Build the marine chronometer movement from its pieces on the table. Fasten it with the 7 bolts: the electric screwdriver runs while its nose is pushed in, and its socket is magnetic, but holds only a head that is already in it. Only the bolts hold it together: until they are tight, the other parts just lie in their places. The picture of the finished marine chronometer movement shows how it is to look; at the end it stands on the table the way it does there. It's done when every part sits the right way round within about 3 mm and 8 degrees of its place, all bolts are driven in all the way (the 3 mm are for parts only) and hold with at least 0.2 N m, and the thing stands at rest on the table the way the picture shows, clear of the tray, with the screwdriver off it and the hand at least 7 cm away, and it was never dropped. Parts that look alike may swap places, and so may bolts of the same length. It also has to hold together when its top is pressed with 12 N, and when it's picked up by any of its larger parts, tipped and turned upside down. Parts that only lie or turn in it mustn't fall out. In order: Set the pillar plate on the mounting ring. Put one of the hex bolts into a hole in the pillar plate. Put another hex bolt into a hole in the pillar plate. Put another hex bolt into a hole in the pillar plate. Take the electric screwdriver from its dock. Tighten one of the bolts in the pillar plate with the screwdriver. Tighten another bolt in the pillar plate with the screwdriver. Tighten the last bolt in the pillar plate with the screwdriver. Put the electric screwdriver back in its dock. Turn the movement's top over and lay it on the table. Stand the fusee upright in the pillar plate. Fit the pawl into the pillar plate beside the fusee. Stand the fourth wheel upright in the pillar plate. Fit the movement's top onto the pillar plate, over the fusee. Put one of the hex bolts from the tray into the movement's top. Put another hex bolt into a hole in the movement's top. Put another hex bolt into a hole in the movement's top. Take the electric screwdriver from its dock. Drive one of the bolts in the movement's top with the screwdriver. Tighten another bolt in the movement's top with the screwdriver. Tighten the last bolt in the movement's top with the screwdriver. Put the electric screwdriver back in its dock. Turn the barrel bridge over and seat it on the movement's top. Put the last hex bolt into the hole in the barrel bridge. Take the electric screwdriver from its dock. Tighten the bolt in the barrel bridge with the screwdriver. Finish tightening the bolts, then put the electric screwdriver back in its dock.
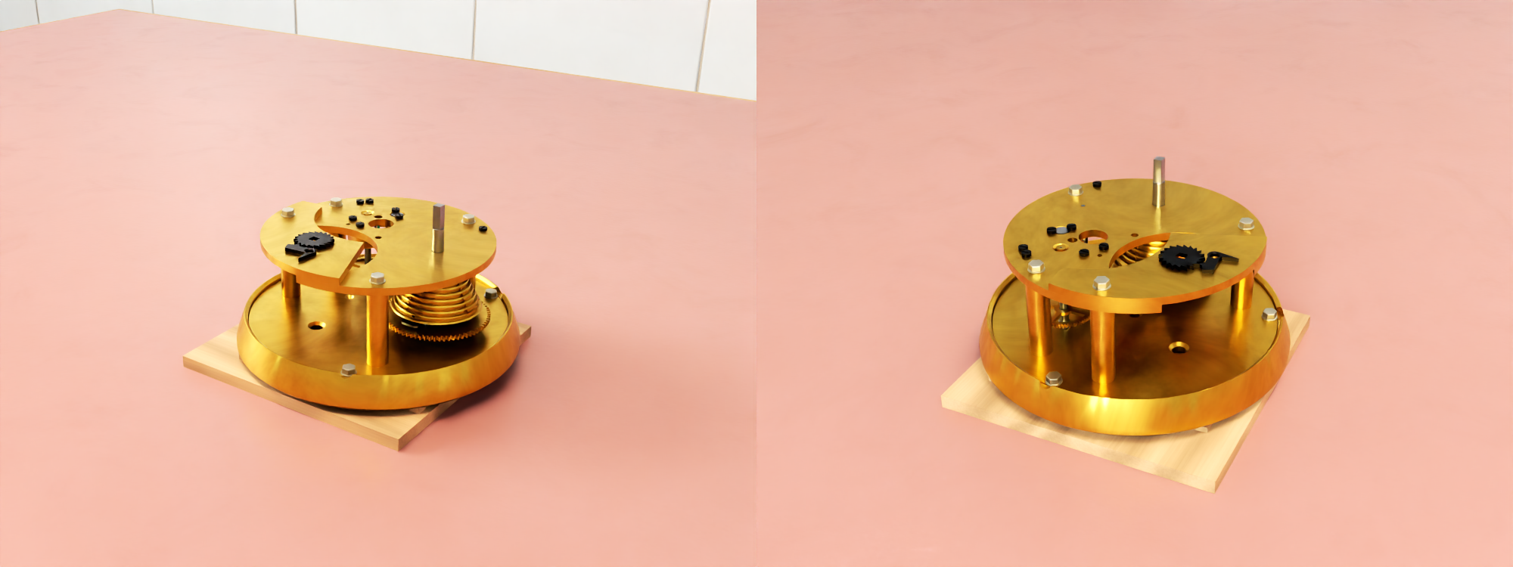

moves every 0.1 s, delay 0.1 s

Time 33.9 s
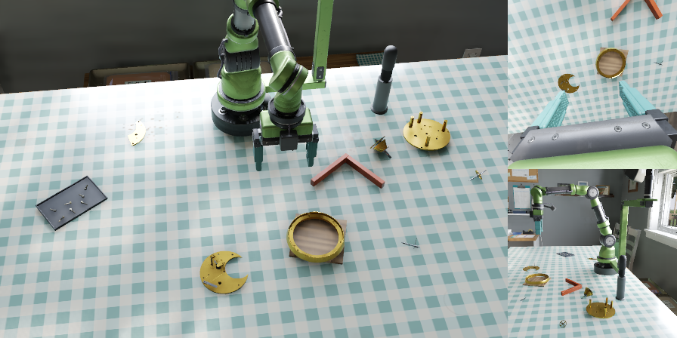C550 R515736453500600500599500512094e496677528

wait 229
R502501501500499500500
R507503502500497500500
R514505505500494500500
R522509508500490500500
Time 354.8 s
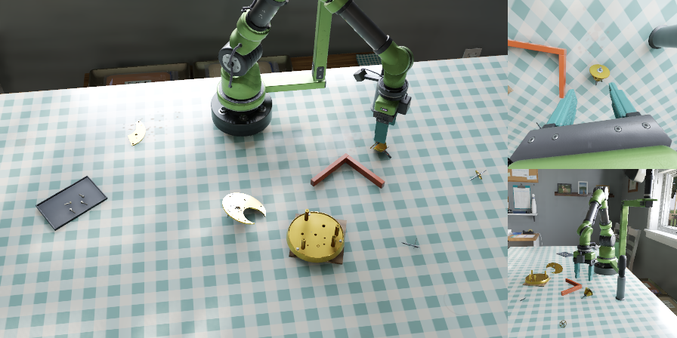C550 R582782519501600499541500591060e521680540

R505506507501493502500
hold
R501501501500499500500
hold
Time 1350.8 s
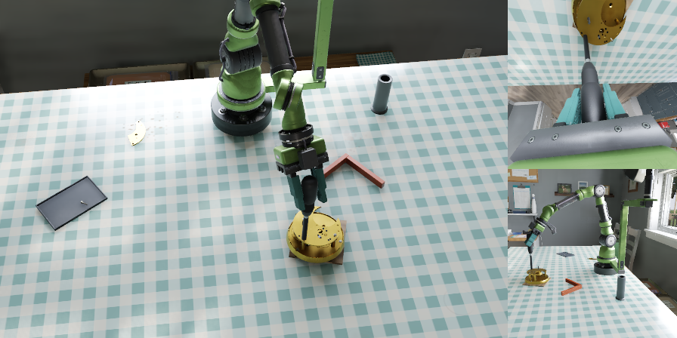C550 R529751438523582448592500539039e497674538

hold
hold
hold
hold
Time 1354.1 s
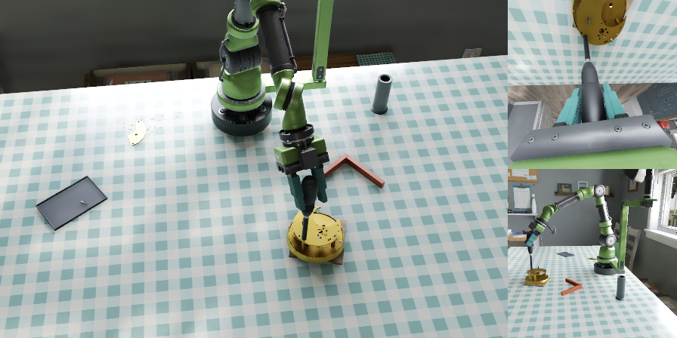C550 R529751438522582448592500539039e497674538

hold
hold
hold
hold
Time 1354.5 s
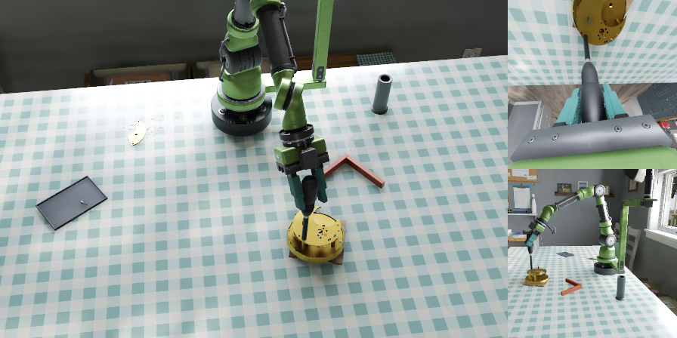C550 R529751438522582448592500539039e497674538

hold
hold
hold
hold
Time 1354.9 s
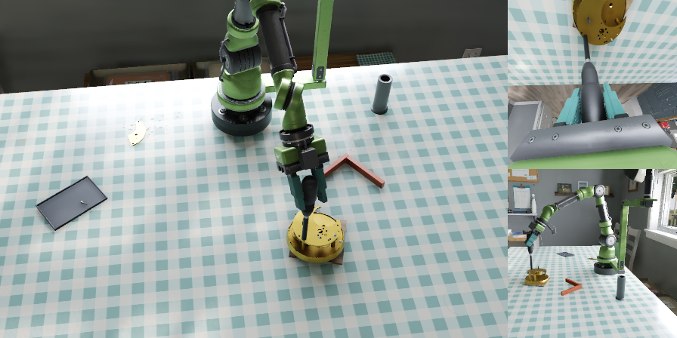C550 R529751438522582448592500539039e497674538

hold
hold
hold
hold
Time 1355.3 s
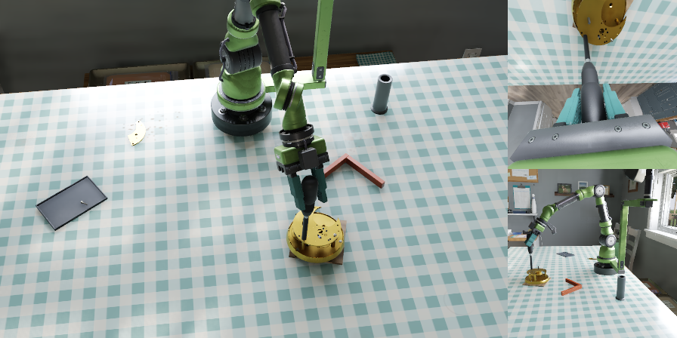C550 R529751438522582448592500539039e497674538

hold
hold
hold
hold
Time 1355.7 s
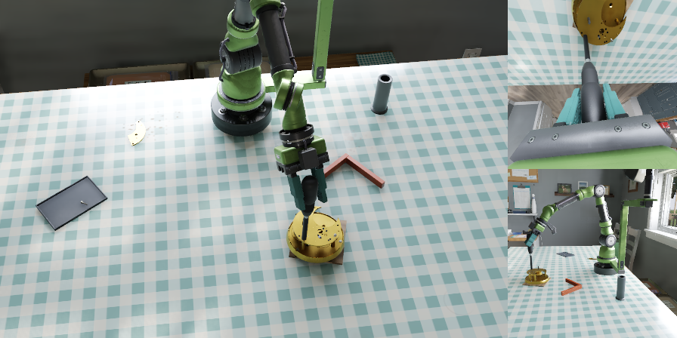C550 R529751438522582448592500539039e497674538

hold
hold
hold
hold
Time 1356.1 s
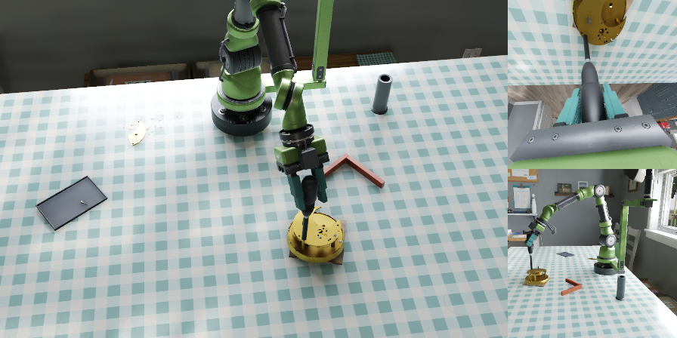C550 R529751438523582448592500539039e497674538

hold
hold
R499501500
hold
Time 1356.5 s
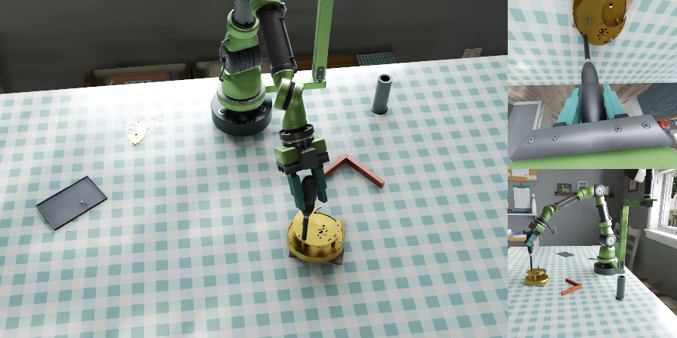C550 R529751438522582448592500540039e497674538

hold
hold
hold
hold
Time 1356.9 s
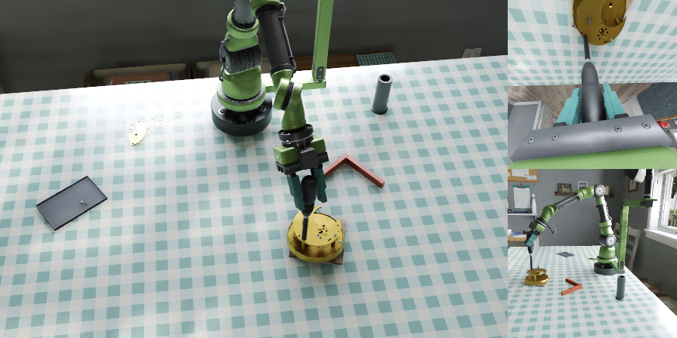C550 R529751438523582448592500539039e497674538

hold
hold
hold
hold
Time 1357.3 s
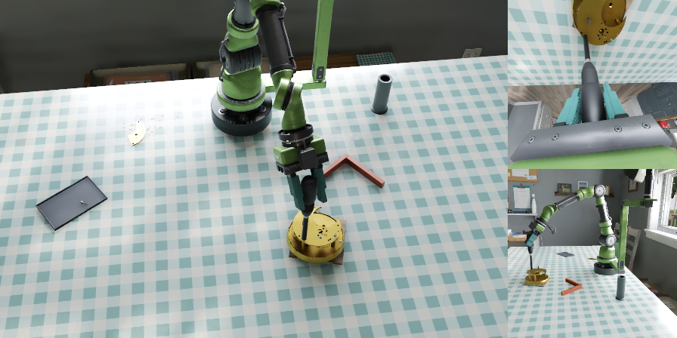C550 R529751438523582448592500539039e497674538

hold
hold
hold
hold
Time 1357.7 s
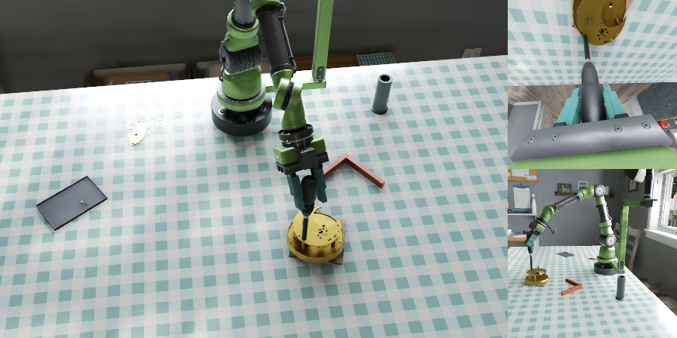C550 R529751438523582448592500539039e497674538

hold
hold
hold
hold
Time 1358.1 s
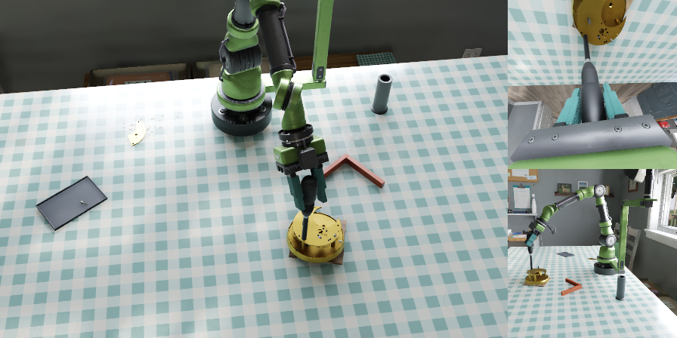C550 R529751438523582448592500539039e497674538

hold
hold
hold
hold
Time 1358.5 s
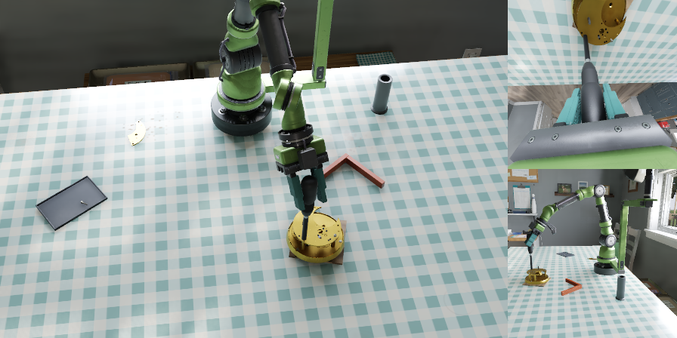C550 R529751438523582448592500539039e497674538

hold
R501501500
R502501499
hold
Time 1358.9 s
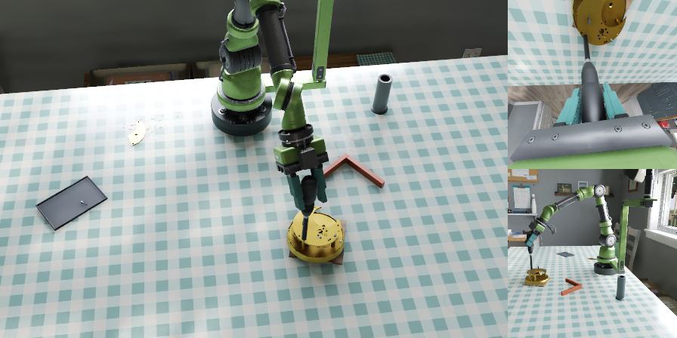C550 R529751438523582447592500539039e497674538

hold
hold
hold
hold
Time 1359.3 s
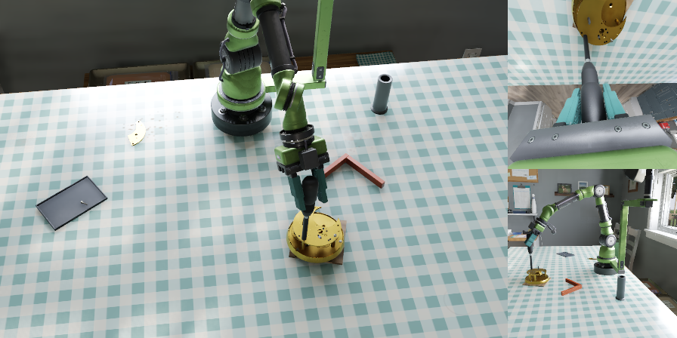C550 R529751438522582448592500540039e497674537

hold
hold
hold
hold
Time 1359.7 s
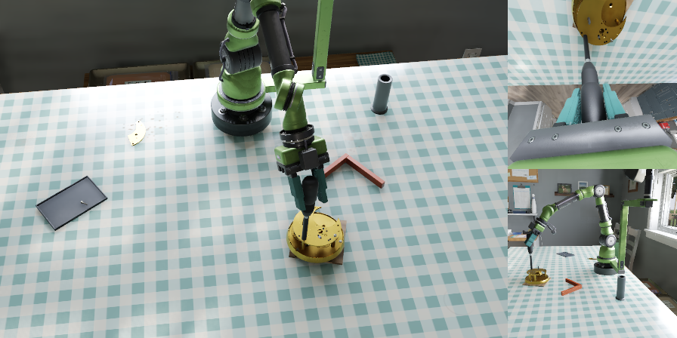C550 R529751438522582448592500540039e497674537

hold
hold
hold
hold
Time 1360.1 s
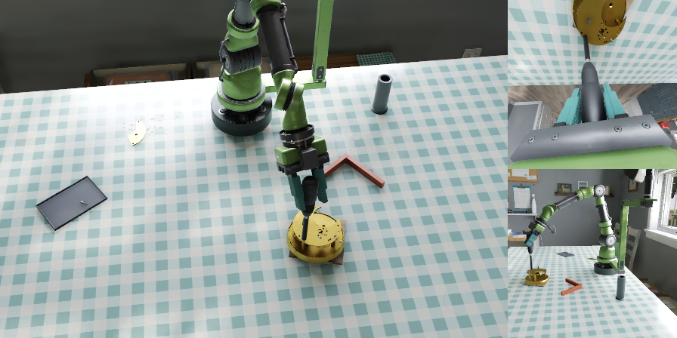C550 R529751438522582448592500540039e497674537

hold
hold
hold
hold
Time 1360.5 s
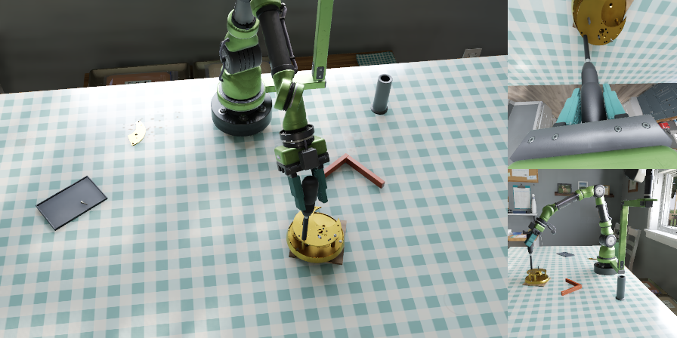C550 R529751438522582448592500540039e497674537

hold
hold
hold
hold
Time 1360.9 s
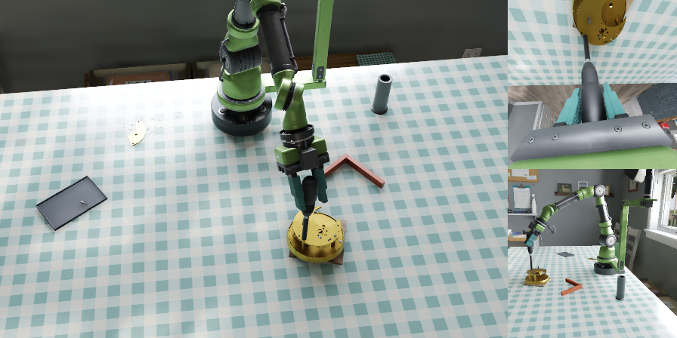C550 R529751438522582448592500540039e497674537

hold
hold
hold
R500501501
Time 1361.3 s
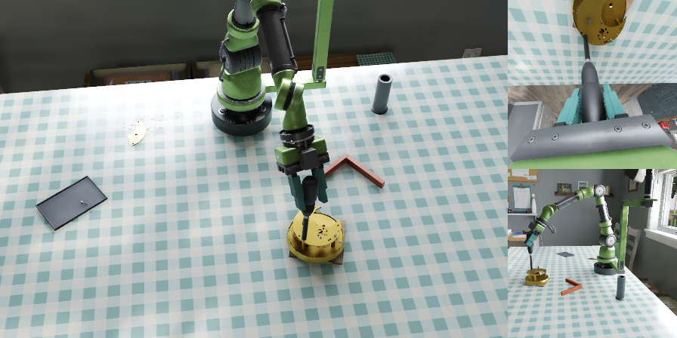C550 R529751438522582448592500540039e497674537

hold
hold
hold
hold
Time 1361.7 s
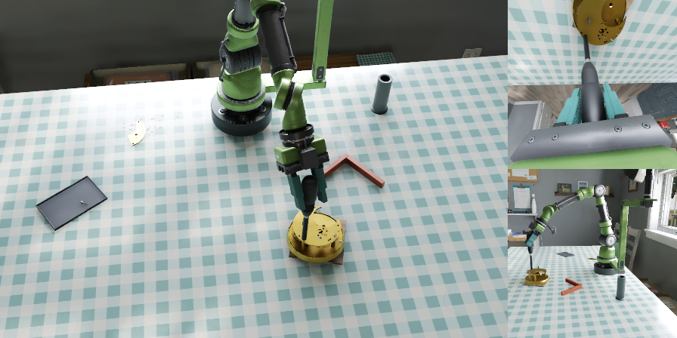C550 R529751438523582447592500540039e497674538

hold
hold
hold
hold
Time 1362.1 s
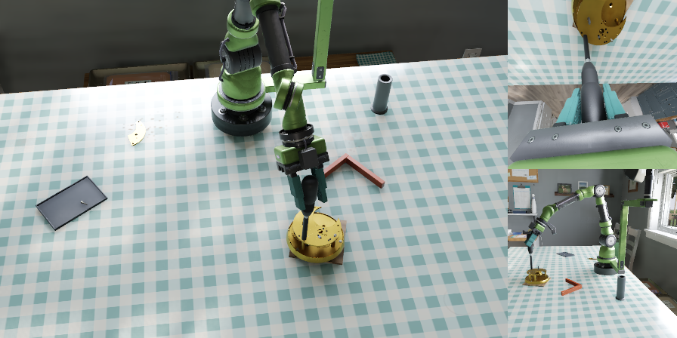C550 R529751438523582447592500540039e497674538

hold
hold
hold
hold
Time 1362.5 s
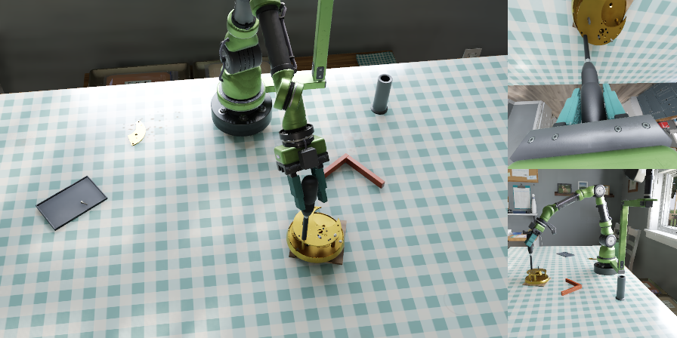C550 R529751438523582447592500540039e497674538

hold
hold
hold
hold
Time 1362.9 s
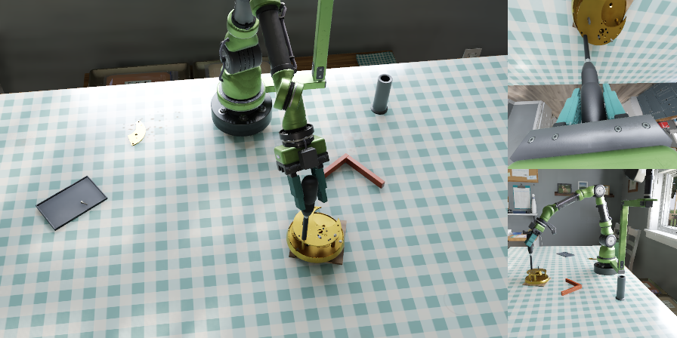C550 R529751438523582447592500540039e497674538

hold
hold
hold
hold
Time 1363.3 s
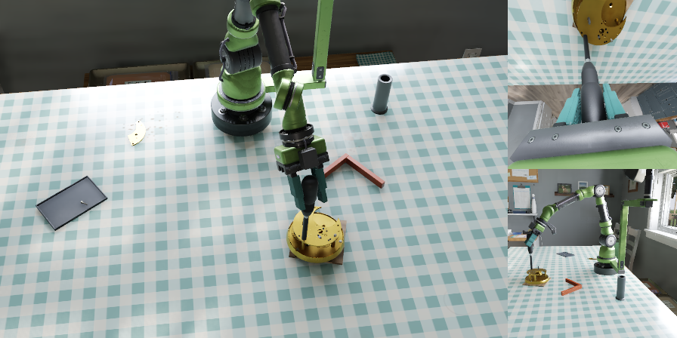C550 R529751438523582447592500540039e497674538

hold
hold
hold
R500500500
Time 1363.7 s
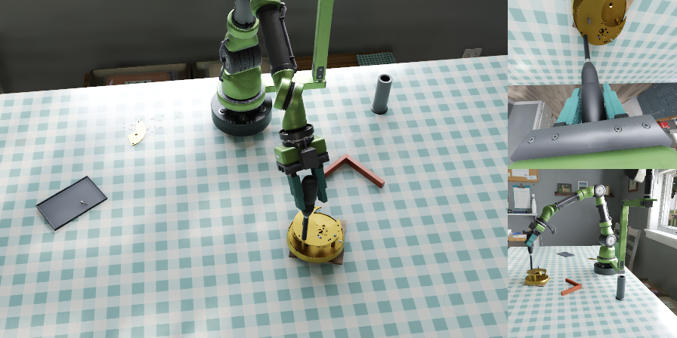C550 R529751438523582447592500540039e497674538

R500500499
hold
hold
hold
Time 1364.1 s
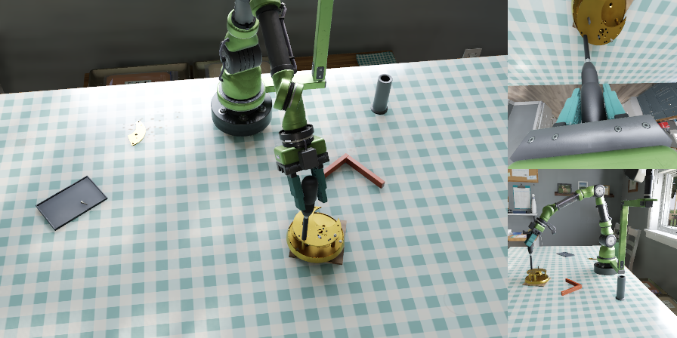C550 R529751438523582448592500539039e497674537

hold
hold
hold
hold
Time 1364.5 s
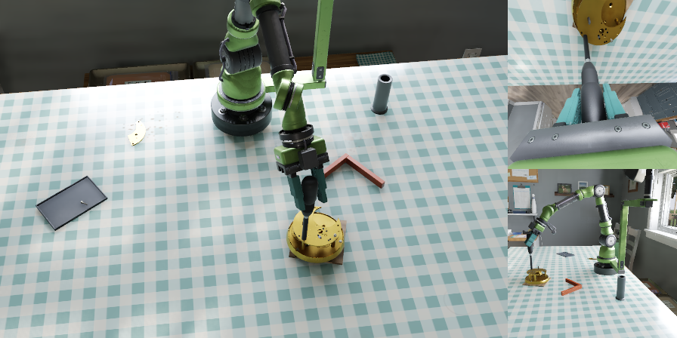C550 R529751438523582448592500539039e497674537

hold
hold
hold
hold
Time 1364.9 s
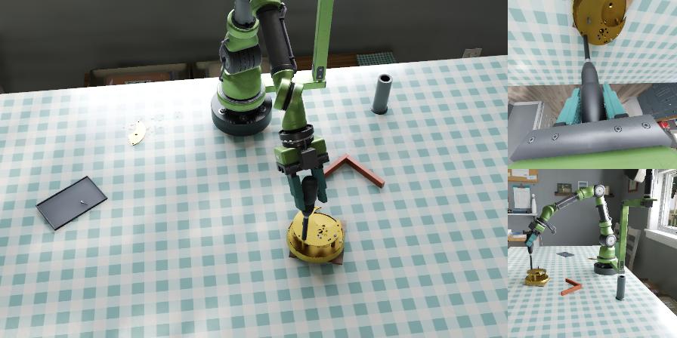C550 R529751438523582448592500539039e497674537

hold
hold
hold
hold
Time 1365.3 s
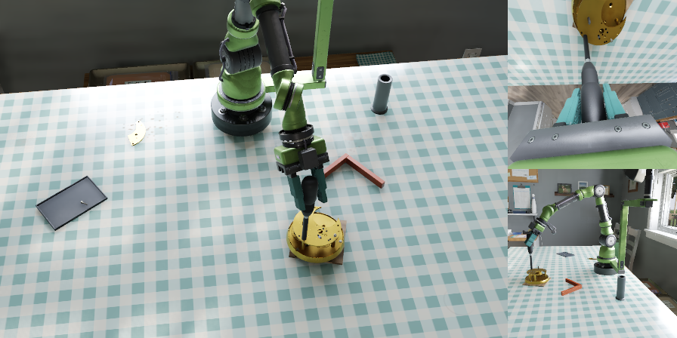C550 R529751438523582448592500539039e497674537

hold
hold
hold
hold
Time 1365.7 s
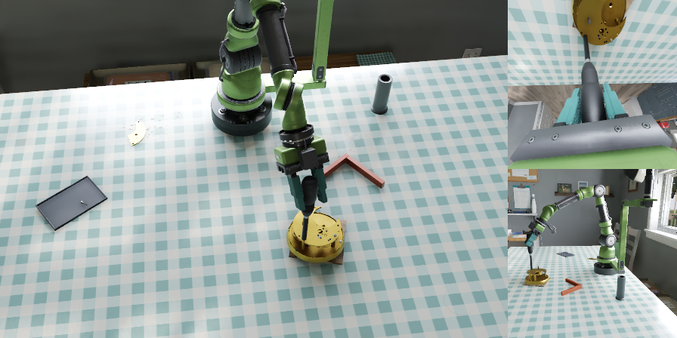C550 R529751438523582448592500539039e497674537

hold
hold
hold
hold
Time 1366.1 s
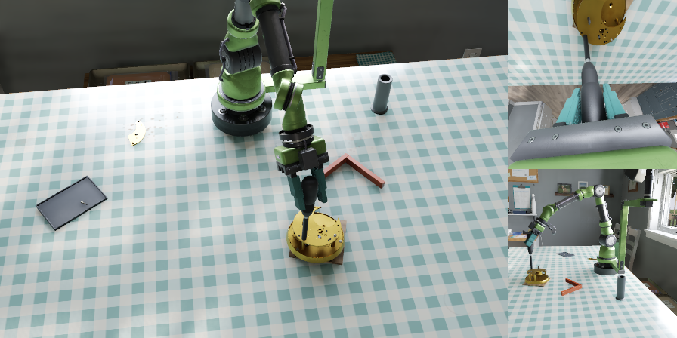C550 R529751438523582448592500539039e497674537

R499500500500502500500
R499499500500505500500
R498500500500509500500
R498500499501513500500
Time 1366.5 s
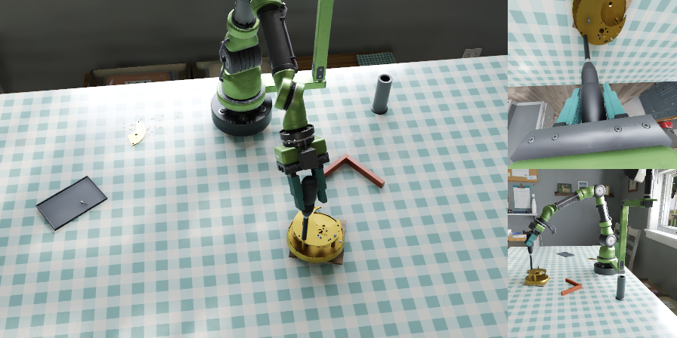C550 R529751438520582447594500534039e498674538

R497500499501516500500e511501502
R497500500500517500500
R498500501500517500500
R497500500500517500500
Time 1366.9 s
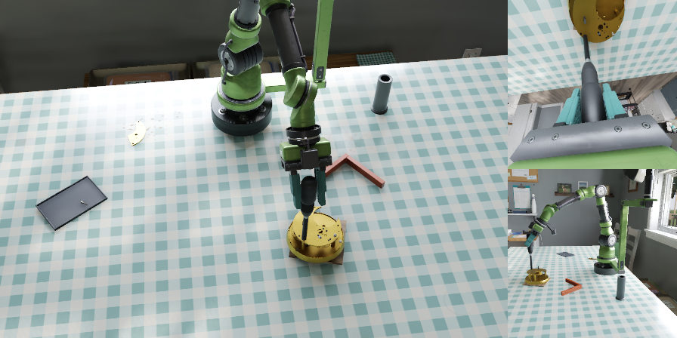C550 R528751437507582443599500511039e502675539

R498500500500517500500
R497499500500518500500
R497499500500518500500
R497499500500517500500
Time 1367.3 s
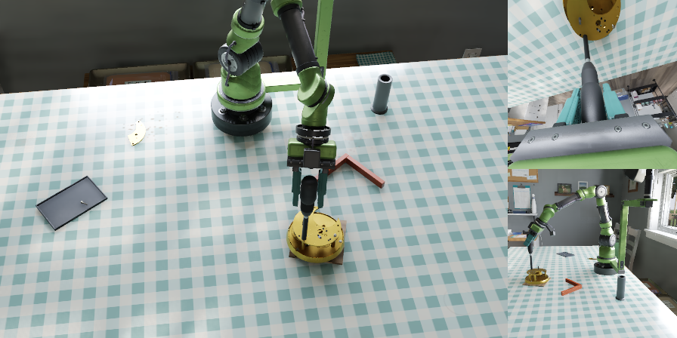C550 R527751437493582443599500488039e506676538

R498499501500517500500
R498499501500517500500
R498499501500517500500
R498499501500517500500
